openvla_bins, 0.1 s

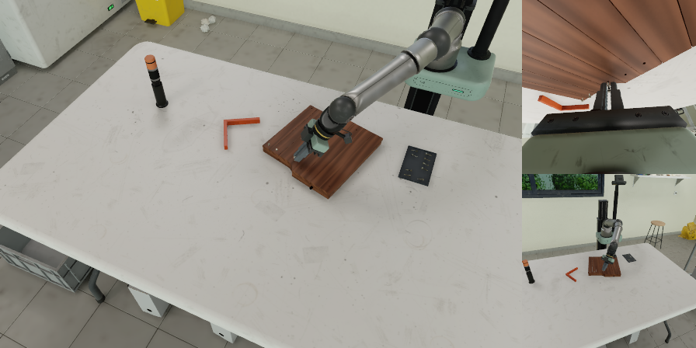R 121 -57 1379, -51 57 64, 7 77 -63, 6. Base. Camera 1849, -3 -63 -77

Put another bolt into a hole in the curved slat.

128 128 128 124 128 128 0 128 128 128
